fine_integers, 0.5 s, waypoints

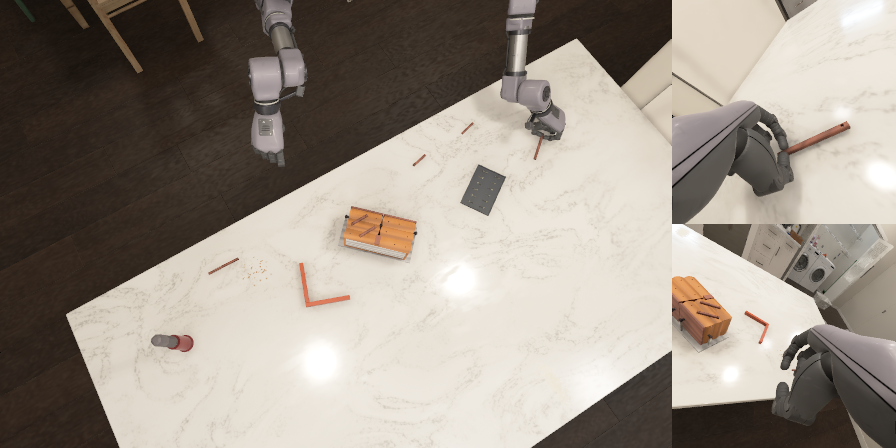R 379 -331 267, -1 0 -100, 100 0 -1, 8, tips 15 30 108, 22 63 109, 5 44 74, -11 40 66, -27 38 60. L 193 495 5, 0 0 -100, -22 -98 0, 0, tips 16 -38 107, 22 -56 109, 5 -45 63, -12 -43 56, -28 -40 51. Base. Camera 904 -176 1358, -29 0 -96, 0 100 0
37879,-33092,26656,-22216,-22201,114,814,1541,3007,10814,2232,6273,10926,500,4368,7447,-1130,4011,6624,-2704,3761,5955,19327,49546,464,31196,-3427,13,0,1594,-3843,10735,2165,-5553,10864,500,-4493,6274,-1175,-4263,5571,-2776,-4020,5055,0,0,0

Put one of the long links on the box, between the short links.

37920,-33019,26749,-22295,-22179,85,805,1563,3001,10802,2230,6286,10934,500,4369,7457,-1136,4010,6634,-2709,3759,5984,21915,48039,3785,30458,-7610,15,0,1890,-5415,9793,2069,-3965,9774,500,-4501,6276,-1165,-4267,5563,-2755,-4028,5048,-3,-10,0
